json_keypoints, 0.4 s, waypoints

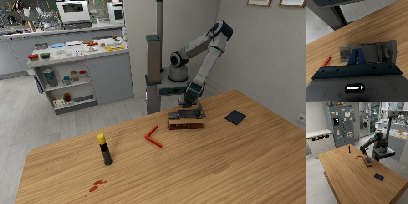R 21 -335 166, 0 51 -86, 100 -5 -3, 6. Base. Camera -274 -1138 811, 9 80 -59, 99 -12 -2
{"arm": {"points": [21.0, -395.8, 269.4, 7.7, -334.3, 166.4, 33.7, -335.5, 165.6]}, "base": [0.0, 0.0, 0.000]}

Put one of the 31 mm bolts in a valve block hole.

{"arm": {"points": [21.6, -396.5, 267.5, 11.3, -335.2, 164.4, 31.4, -336.1, 163.8]}, "base": [0.2, 0.0, 0.001]}
